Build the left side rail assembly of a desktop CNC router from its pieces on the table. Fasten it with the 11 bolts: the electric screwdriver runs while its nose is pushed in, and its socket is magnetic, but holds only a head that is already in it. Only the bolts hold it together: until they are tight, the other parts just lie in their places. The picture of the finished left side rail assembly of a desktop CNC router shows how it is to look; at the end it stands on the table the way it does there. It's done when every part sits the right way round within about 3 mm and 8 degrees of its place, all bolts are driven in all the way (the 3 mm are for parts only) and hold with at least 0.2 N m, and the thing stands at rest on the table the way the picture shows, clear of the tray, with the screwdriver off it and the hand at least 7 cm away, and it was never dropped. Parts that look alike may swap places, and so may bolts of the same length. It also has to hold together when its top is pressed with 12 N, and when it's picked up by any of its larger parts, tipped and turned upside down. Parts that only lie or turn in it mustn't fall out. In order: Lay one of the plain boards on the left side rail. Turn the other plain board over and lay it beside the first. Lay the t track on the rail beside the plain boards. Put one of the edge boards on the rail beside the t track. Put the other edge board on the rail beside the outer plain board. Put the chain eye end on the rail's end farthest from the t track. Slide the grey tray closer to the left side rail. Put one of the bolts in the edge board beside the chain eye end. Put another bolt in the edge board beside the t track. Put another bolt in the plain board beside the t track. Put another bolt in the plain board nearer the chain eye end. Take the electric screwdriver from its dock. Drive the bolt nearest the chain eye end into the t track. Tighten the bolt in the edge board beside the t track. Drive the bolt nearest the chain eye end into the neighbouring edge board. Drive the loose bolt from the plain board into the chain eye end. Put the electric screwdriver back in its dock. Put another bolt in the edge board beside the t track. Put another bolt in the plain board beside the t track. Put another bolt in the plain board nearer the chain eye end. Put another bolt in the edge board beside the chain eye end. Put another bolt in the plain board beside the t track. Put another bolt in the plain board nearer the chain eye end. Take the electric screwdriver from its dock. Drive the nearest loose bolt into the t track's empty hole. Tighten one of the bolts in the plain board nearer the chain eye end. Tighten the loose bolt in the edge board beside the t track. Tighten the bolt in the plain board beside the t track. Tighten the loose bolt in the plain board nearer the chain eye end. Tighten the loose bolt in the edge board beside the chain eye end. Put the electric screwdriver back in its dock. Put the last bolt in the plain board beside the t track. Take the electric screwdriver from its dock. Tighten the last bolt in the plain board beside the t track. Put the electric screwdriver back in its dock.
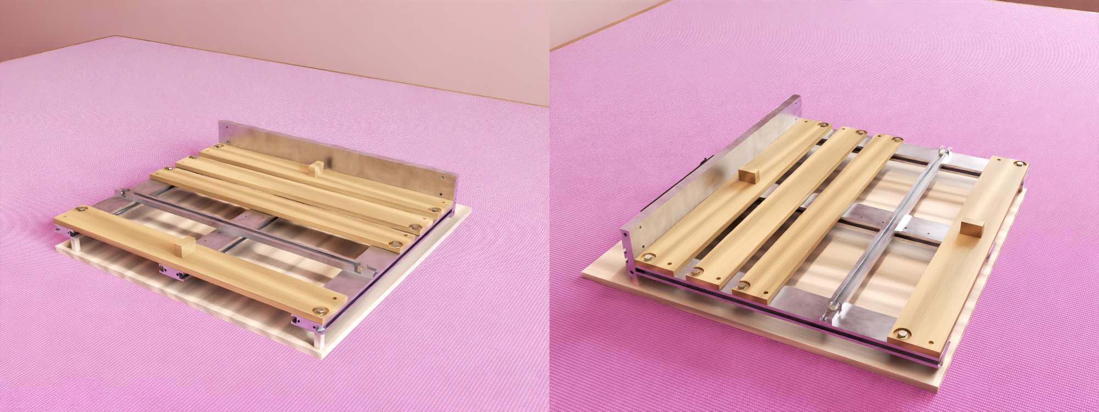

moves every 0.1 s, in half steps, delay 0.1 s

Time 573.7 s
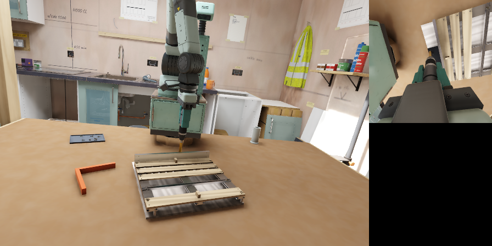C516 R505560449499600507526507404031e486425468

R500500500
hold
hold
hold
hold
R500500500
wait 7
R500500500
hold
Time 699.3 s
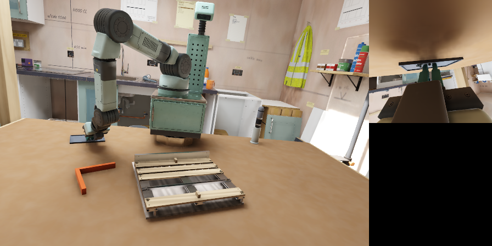C516 R398596482447564555428500430011e437477443

hold
hold
hold
R500502500
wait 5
Re529506479
R500502500500500500489
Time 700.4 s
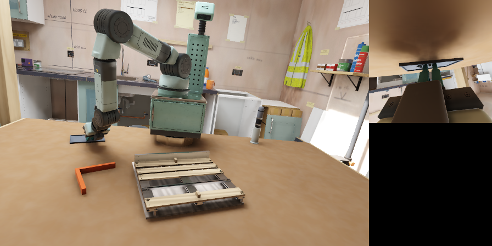C516 R398597482447564555428500430011e437478443

hold
hold
hold
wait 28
R500500500
R500484500
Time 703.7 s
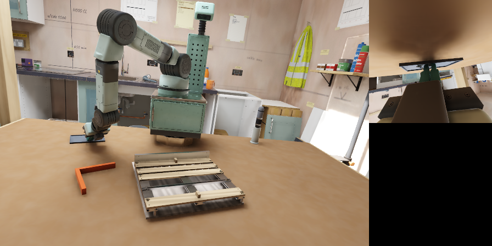C516 R398597482446564555429500430006e441479440

R499464498
R509446481497506497500
R523440459492514494500
R538450434489524491500
R547468414486530488500
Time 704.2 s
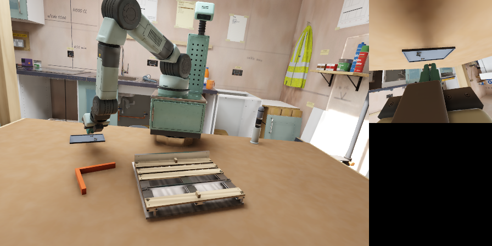C516 R402585476452568556424499435006e443466444

R550486403484534488500e485474527
R553496400482536489500
R557502401480536489500
R562504402478536490500
R568506408477536492500
